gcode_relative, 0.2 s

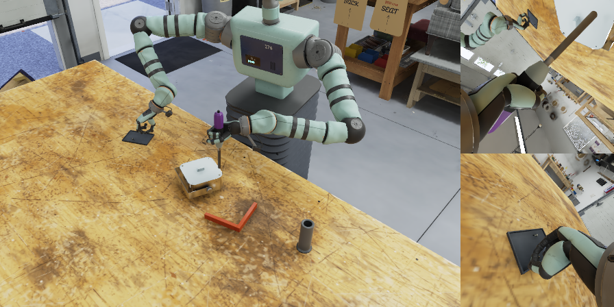R 426 -360 15, 3 -2 -100, 75 -66 3, 0, tips 15 32 90, 16 44 92, 5 37 59. L 563 74 239, 98 -19 -7, 20 98 7, 0, tips 30 -55 86, 17 -30 60, 5 -28 59. Base. Camera 1424 748 1026, -65 -45 -61, -56 83 0

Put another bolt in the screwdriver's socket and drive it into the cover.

T1 G91 G1 X0.1 Y-0.1 Z-3.9 A-0.4 B-0.2 C-5.1 S0.0
